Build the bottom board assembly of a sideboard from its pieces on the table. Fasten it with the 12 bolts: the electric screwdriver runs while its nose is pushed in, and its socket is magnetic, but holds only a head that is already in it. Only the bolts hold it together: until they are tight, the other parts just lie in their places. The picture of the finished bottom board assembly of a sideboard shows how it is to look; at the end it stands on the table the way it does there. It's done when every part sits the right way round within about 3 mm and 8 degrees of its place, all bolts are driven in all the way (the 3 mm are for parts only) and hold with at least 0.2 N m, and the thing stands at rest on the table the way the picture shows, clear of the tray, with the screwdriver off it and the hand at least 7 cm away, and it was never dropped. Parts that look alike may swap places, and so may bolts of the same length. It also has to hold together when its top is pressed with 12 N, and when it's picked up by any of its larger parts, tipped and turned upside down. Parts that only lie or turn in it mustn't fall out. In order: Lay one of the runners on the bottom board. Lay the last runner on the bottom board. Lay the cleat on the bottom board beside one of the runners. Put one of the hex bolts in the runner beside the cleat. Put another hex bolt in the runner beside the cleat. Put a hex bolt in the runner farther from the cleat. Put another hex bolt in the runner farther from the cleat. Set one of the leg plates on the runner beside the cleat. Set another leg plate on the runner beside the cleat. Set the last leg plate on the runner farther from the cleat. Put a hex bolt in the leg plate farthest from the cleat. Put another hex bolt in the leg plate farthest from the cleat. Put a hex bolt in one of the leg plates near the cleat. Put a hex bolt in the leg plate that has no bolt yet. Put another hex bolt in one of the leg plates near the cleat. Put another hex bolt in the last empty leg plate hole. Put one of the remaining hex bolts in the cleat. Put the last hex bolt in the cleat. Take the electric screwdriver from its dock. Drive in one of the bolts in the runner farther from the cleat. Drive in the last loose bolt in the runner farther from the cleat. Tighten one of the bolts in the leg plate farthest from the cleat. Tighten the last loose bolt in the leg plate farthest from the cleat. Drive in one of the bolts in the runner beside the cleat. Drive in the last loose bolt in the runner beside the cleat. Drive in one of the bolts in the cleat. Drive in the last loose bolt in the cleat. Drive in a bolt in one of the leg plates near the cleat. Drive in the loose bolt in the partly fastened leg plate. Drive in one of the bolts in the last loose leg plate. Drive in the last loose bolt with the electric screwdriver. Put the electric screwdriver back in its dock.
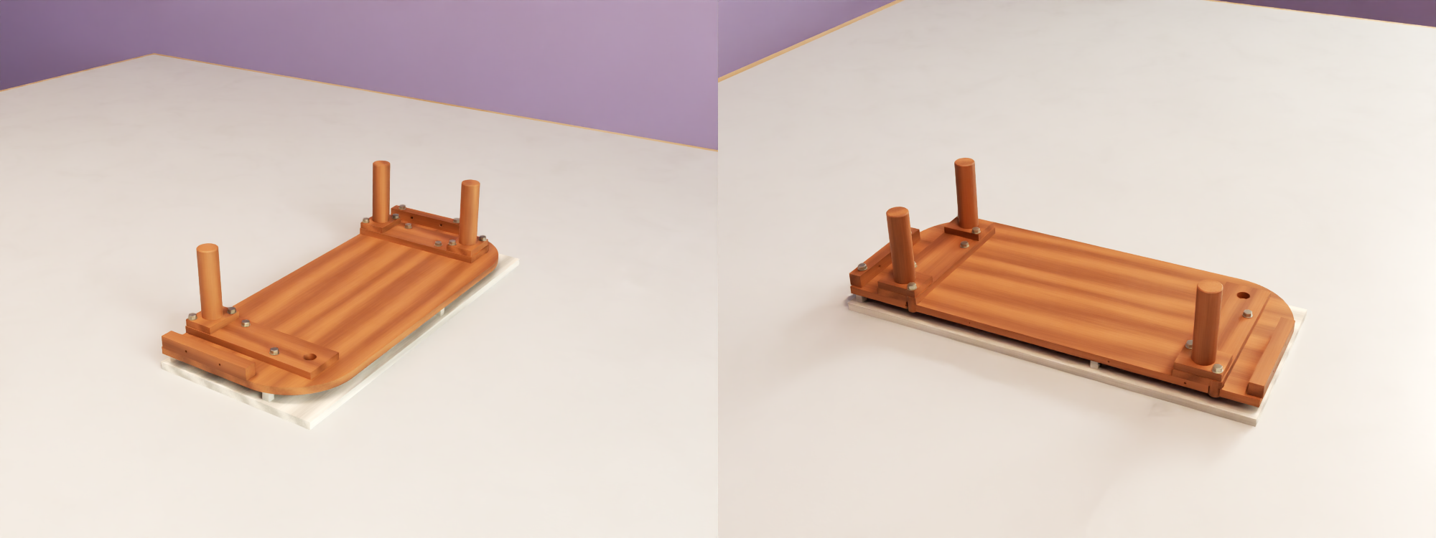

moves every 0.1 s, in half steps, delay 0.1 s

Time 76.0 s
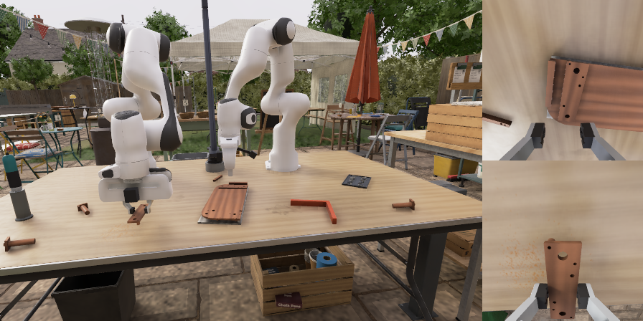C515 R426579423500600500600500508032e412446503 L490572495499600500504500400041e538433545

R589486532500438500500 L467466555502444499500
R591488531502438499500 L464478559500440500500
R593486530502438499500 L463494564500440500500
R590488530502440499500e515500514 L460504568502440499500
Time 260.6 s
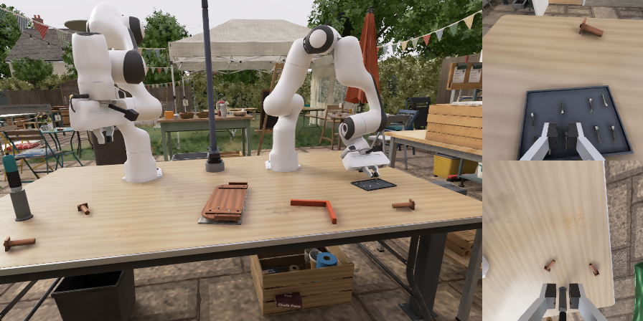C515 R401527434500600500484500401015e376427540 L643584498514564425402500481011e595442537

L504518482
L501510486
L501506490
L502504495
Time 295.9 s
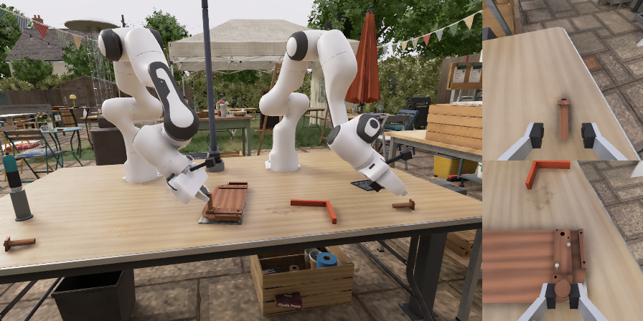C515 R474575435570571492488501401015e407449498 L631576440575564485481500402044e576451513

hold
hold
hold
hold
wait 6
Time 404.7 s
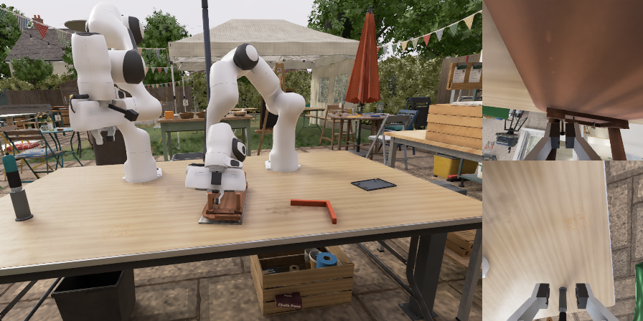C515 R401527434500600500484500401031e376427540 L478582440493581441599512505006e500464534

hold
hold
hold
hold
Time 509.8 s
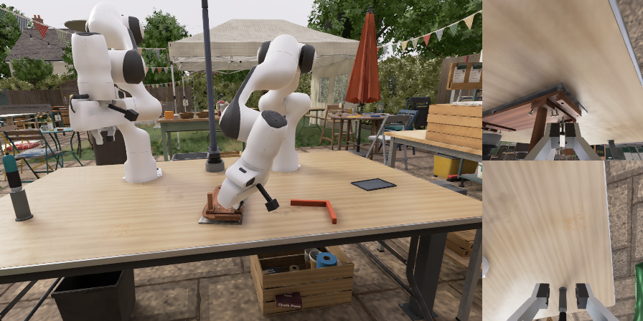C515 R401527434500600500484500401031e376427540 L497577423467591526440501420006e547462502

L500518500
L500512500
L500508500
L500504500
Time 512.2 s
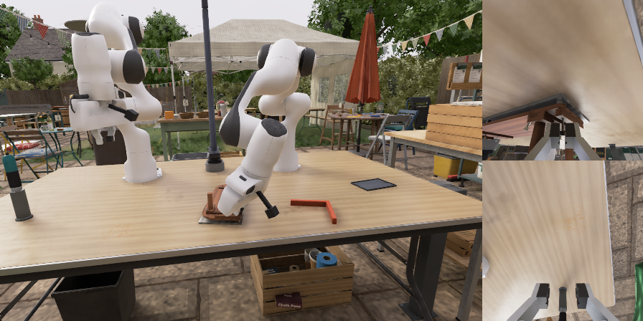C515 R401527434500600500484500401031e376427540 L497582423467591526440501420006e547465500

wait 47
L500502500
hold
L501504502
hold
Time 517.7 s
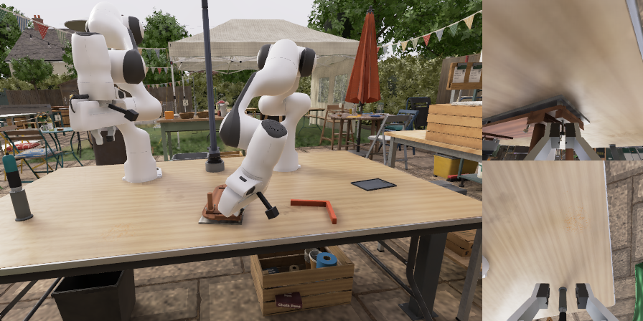C515 R401527434500600500484500401031e376427540 L497582423467591526440501420006e547465500

L500500500
hold
hold
hold
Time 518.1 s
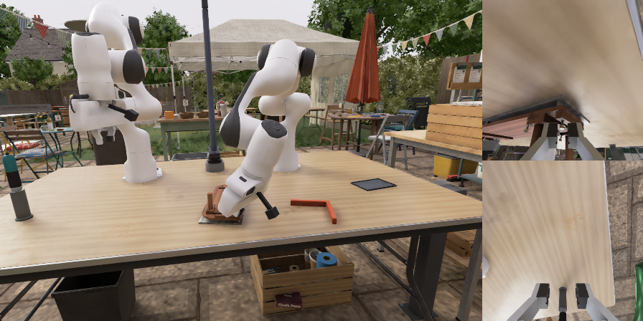C515 R401527434500600500484500401031e376427540 L497582423467591526440501420011e547465500

hold
L502498499
L502494499
L503488498
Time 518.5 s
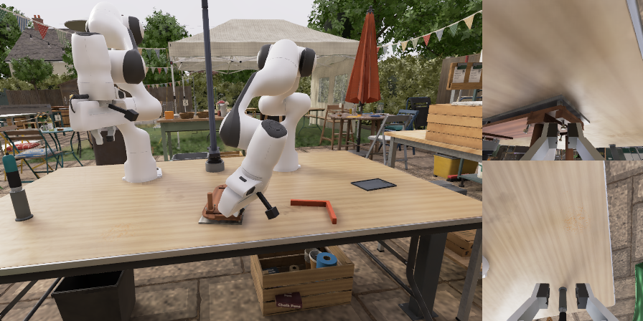C515 R401527434500600500484500401031e376427540 L497582423467591526440501420011e547465500

L503480498
L505470497
L505458502
L510452513
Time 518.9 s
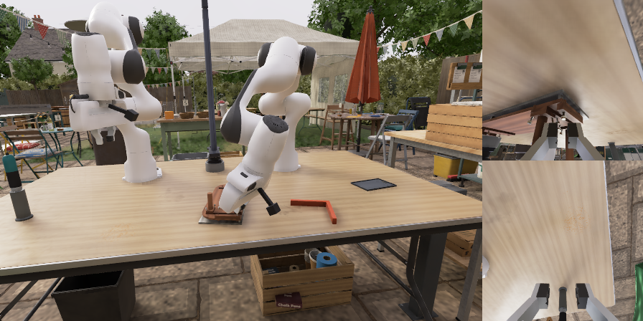C515 R401527434500600500484500401031e376427540 L498578422467591526440501420011e548463501

L515454531502498499500
L524462551504494495500e503448542
L533472566508486493500
L541476580510478490500
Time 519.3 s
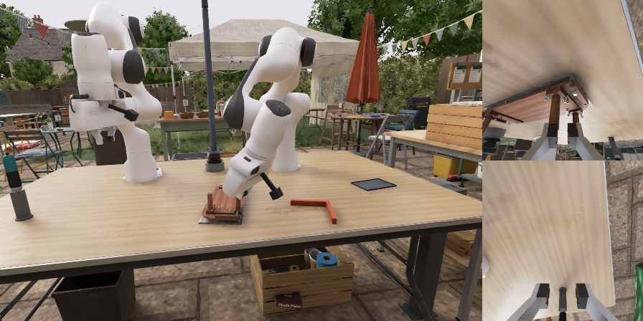C515 R401527434500600500484500401031e376427540 L501569428468591526442503419011e549454507

L551482586514472485500
L559482589517468481500
L564486586520464479500
L568488581520462479500
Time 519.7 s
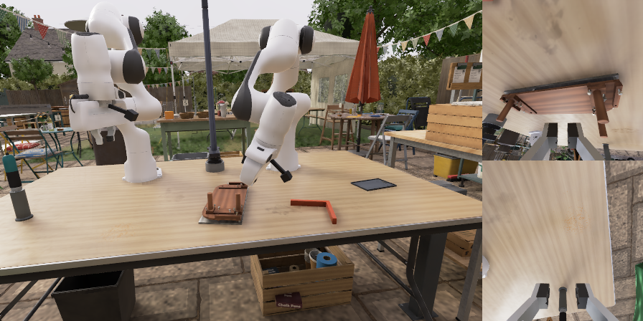C515 R401527434501600500484500401031e376427540 L511565446471591528459515410011e551443520

L573490576520460478500
L576492570520460478500
L580494565520460478500
L586496564521460477500
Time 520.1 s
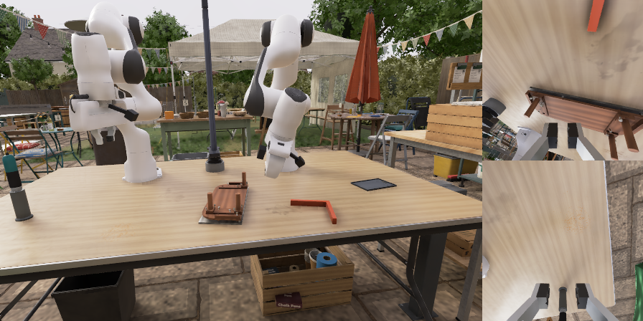C515 R401527434501600500484500401031e376427540 L525563462475591532490531405011e553435532

L590494562521460477500
L592494558521460477500
L595496555521460477500
L596500549520462475500
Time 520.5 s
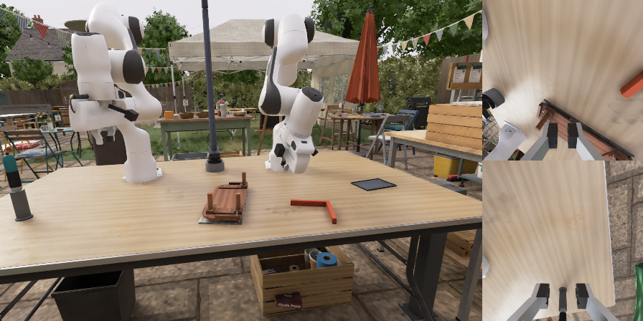C515 R401527434501600500484500401031e376427540 L543562475479590538523543413011e557431540

L594500546520462475500
L595500543520462475500
L599502541520462475500
L599506538520462475500
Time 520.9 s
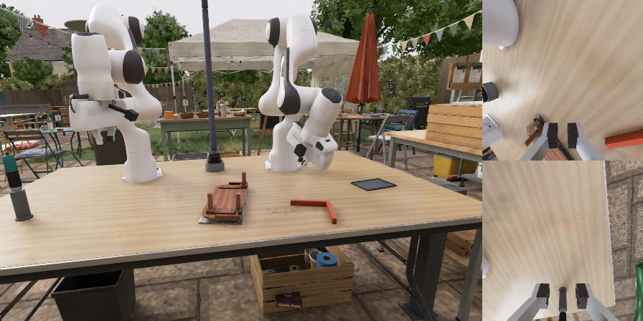C515 R401527434500600500484500401031e376427540 L562561485481587545553548430011e561430544

L602508534520462475500
L602510530520462475500
L604510526521460472500
L608512524523460471500
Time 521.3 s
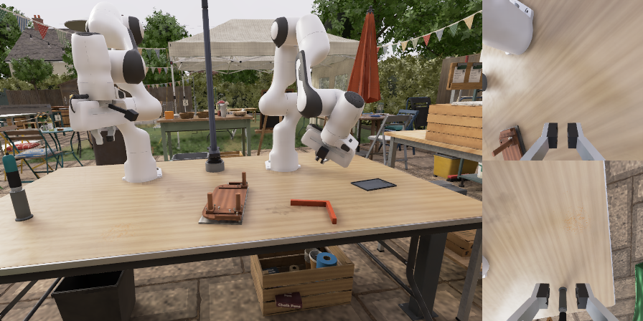C515 R401527434500600500484500401031e376427540 L583563492482583552578545455011e566431542

L610514521523462471500
L611516518523462471500
L610516512523462471500
L610518507523462471500
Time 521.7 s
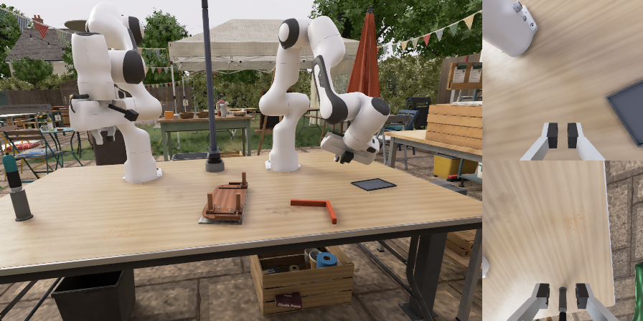C515 R401527434500600500484500401031e376427540 L605565497482578560594532487011e572435534

L607520502523464471500e528548431
L605524496524466473500
L602526489524466473500
L602530482524468473500
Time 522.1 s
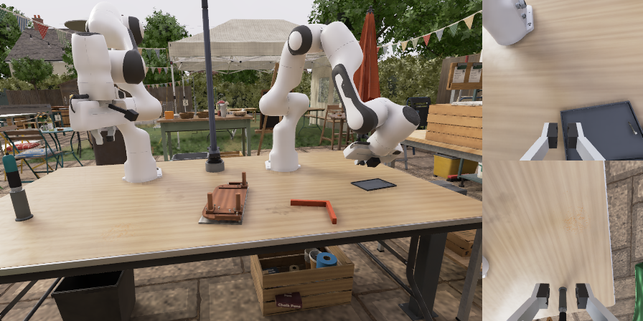C515 R401527434500600500484500401031e376427540 L626569498479572567598513517011e579444521

L600530474520472475500
L593532469516478480500
L583530467512484484500
L561528470509490491500
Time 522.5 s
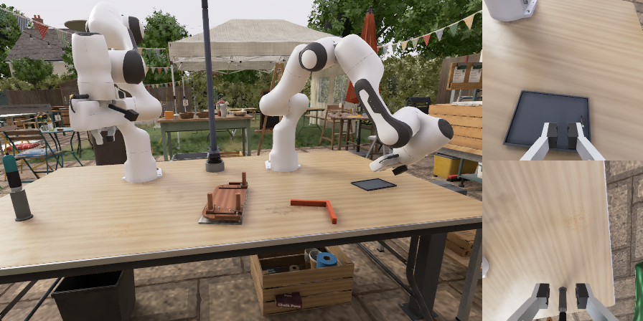C515 R401527434500600500484500401031e376427540 L647575493476565572592493538011e587461508

L545520477
L525512488
L512506493
hold
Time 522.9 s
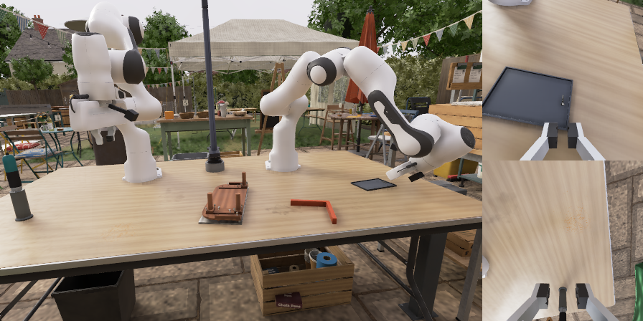C515 R401527434500600500484500401031e376427540 L657579488475564573590488542011e593471504

hold
hold
hold
hold
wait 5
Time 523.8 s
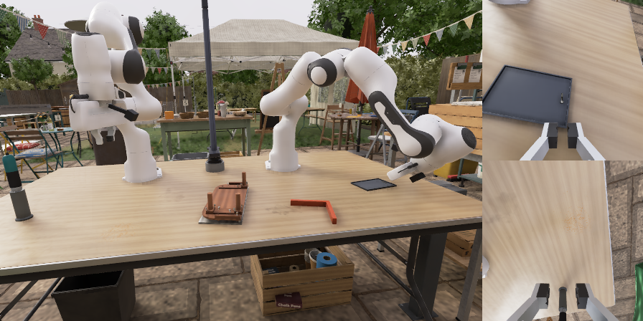C515 R401527434500600500484500401031e376427540 L657579488475564573590488542011e593472504

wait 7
L499502503
L497506506500502500500
L490514519500504500500
L484524529500508500500
L484530537500508500500
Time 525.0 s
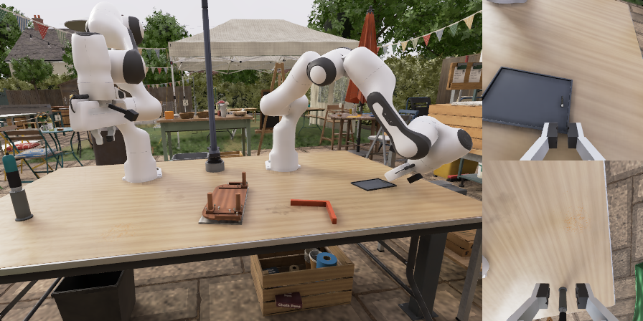C515 R401527434500600500484500401031e376427540 L656581491476564573591488540011e593471504

L486528533500508500500
L490522526
L492516518
L496510514500504500500
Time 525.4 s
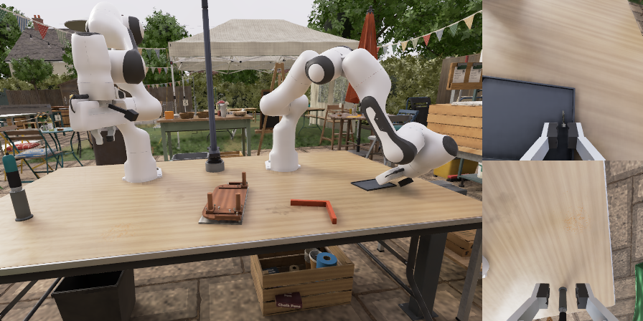C515 R401527434500600500484500401031e376427540 L654587497480564574593488536011e591470504

L499506507500508500500
L499502503499512498500
L497500502499518498500
L496500500500522500500
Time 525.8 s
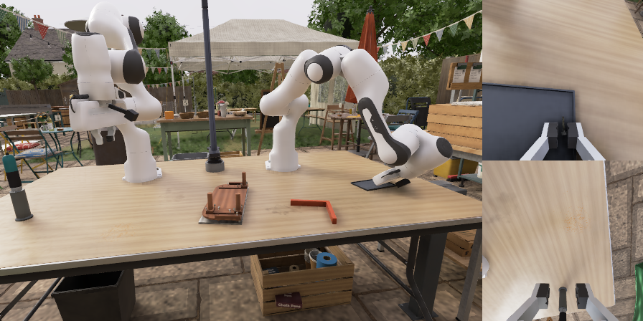C515 R401527434500600500484500401031e376427540 L653588498485564575595487530011e590469504

L493500499500524500500
L496500500499522503500
L497500499498518505500
L498504501500512512500
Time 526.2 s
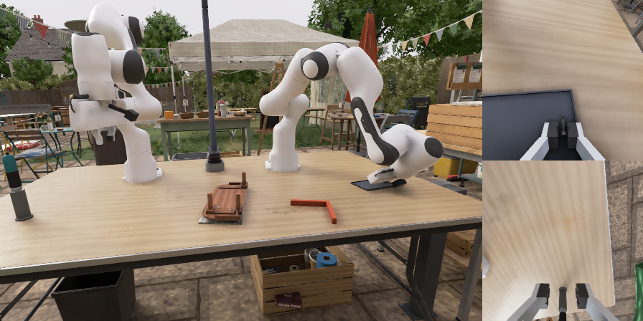C515 R401527434500600500484500401031e376427540 L652588498496564577598489514011e587466504

L500502500498508517500
L501500502497504515500
L501500502499500510500
L502500499
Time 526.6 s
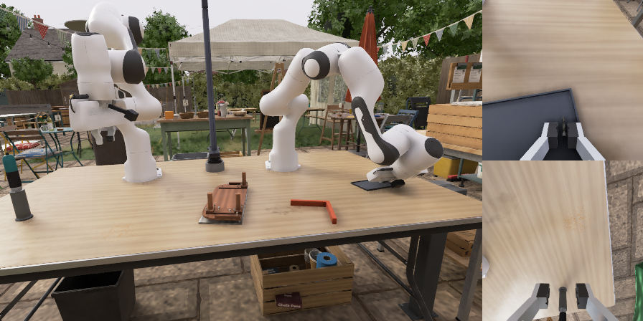C515 R401527434500600500484500401031e376427540 L652588498494565576600499509011e588466505

hold
hold
L500500500500500500489
hold
hold
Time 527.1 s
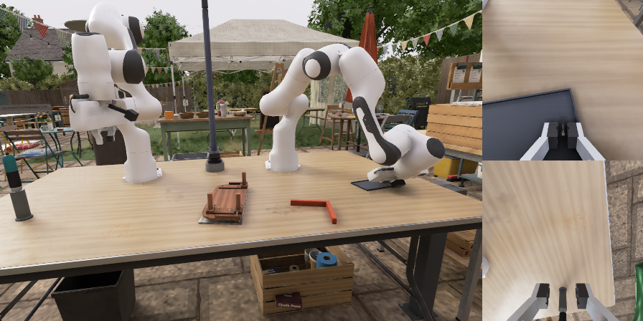C515 R401527434500600500484500401031e376427540 L652589498493564576600500510011e589466505

hold
hold
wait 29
R497498499498500501500 L500498500
R497494499 L500496500
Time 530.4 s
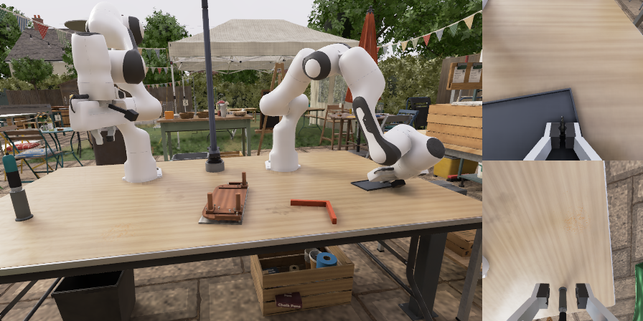C515 R401527434500600500484500401031e376427540 L652589498493564576600500510006e589466505

R491484500495500498532 L500490500
R483472503489500497500 L499482498
R469458506483502498500 L497472490
R457448508478502498500 L495466480499500503500
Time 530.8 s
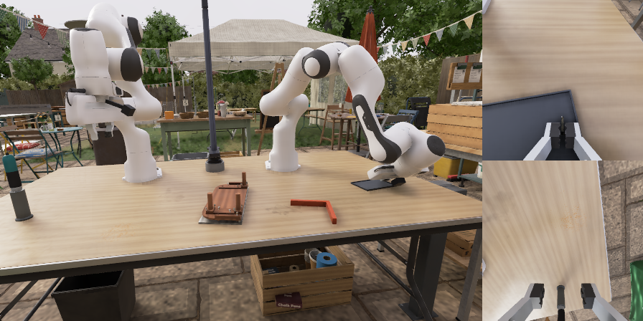C515 R399523434501600494484495402050e373427543 L652586498493564576600500510006e588465505

R443442509475508496500 L489462465499504503500
R432444510474516494500 L482460448498506505500
R424452513475526491500 L472462431498512508500
R418460514479536487500 L466468423496518514500
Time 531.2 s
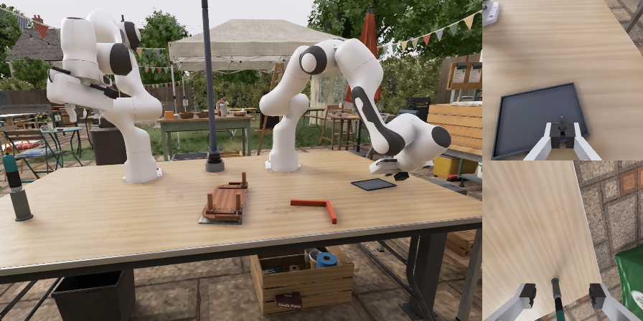C515 R386511436503597476475478406063e366428558 L649578490493565576600503506006e586462507

R412468515482546485500 L457468416493526520500
R408478520487552482500 L453468416491532525500
R404488522491554480500 L447470417492536527500
R401496519497554479500 L441476419492538527500
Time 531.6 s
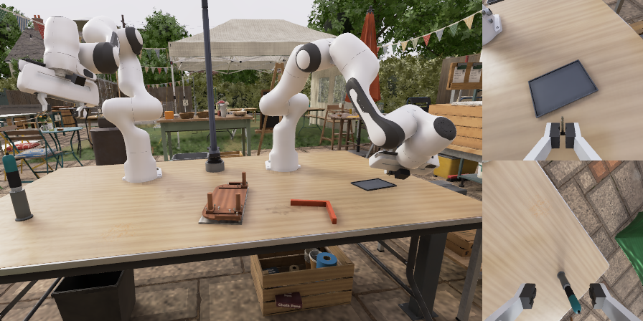C515 R368505439505593464443473423063e364432572 L640571472498568573597518486006e583460506

R403504515503554480500 L436480423492538530500
R407512513508554482500 L432480428492538530500
R409524514514554485500 L428482433493538529500
R411534513517556486500 L424484435493538529500
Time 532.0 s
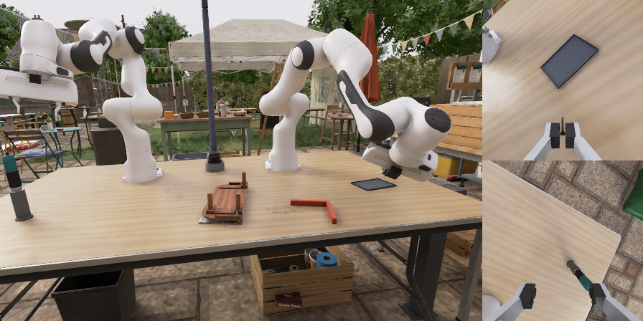C515 R348507443504593464414485451063e366432575 L627567457503573569583536458006e579459506

R417544515521556488500 L422488438493538529500
R422552516526554490500 L417488439493540529500
R428558515527550492500 L413490439493540529500
R434562517529544495500 L412492442493540529500
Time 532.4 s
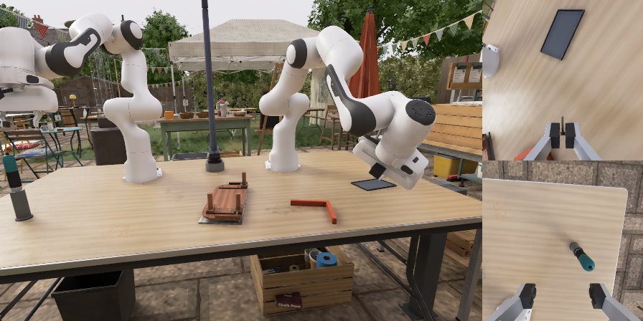C515 R331516446501598479401499488063e370429564 L610564443507577564558549435006e575459505

R444558515527536499500 L411492444496540530500
R460550511523524501500 L408492446496542530500
R475536505516514500500 L405492450496542530500
R488524502510504501500 L406492454496542530500
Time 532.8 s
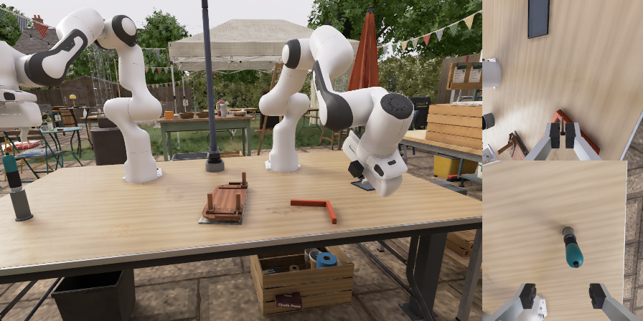C515 R320527449500600497401501511063e370427548 L591562432509581559524555420006e571460503

R494512501 L403494458496542530500
L398494461496542530500
R500500500500500500500 L395498465496542530500
L397500468495544528500
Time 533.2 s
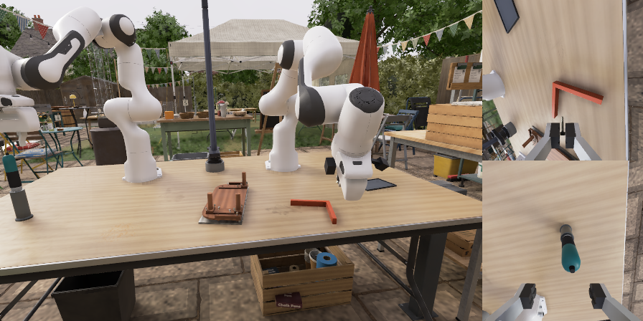C515 R319530449500600500401500512063e370427544 L571561423509584553486554417006e567462501

L400502473495542528500
L399502476498542529500e472514491
L399504479498542529500
L395504481497542527500
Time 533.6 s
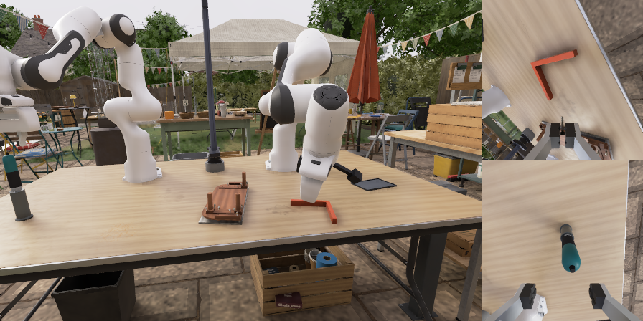C515 R319530449500600500401500512063e370427544 L550561417508587549450546426006e562465499

L397504484497542527500
L397506489498542529500
L398506493498542529500
L399510499497542527500
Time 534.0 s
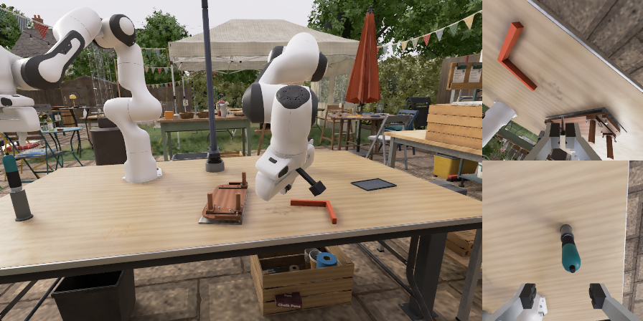C515 R319530449500600500401500512063e370427544 L528562414505589545422532446006e557469497

L399512504499542526500
L400514510499542526500
L399512516499540526500
L401512524498536524500
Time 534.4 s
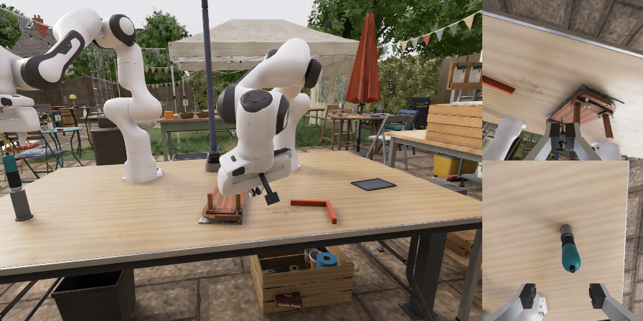C515 R319530449500600500401500512063e370427544 L507564415502590543405514473006e551473495

L407514530497528520500
L413514533499522514500
L429518528499514510500
L447524525499508507500
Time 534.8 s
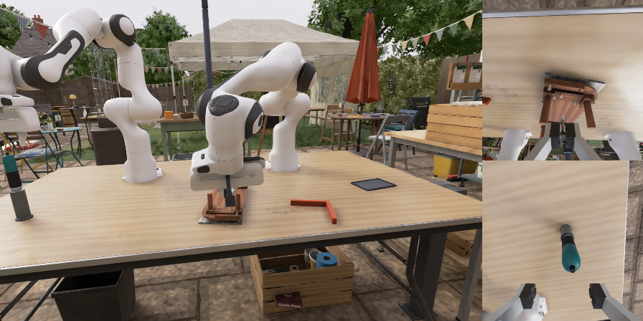C515 R319530449500600500401500512063e370427544 L488567421499591542400502493006e546475495

L467526519
L481524511
L491518505
L498512501
